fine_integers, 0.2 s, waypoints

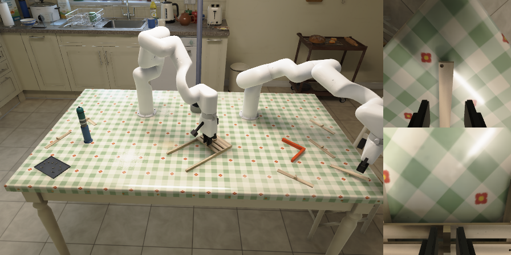R 398 59 54, 0 0 -100, -76 -65 0, 20. L 602 756 86, -3 -2 -100, 74 -67 0, 38. Camera 1507 12 891, -82 -3 -57, -4 100 1
39829,5910,5418,28549,-13078,-61,1992,60190,75584,8621,28633,12641,-527,3814

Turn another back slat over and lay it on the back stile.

39829,5911,7418,28618,-13060,5,1991,60208,75551,8697,28635,12638,-526,3722
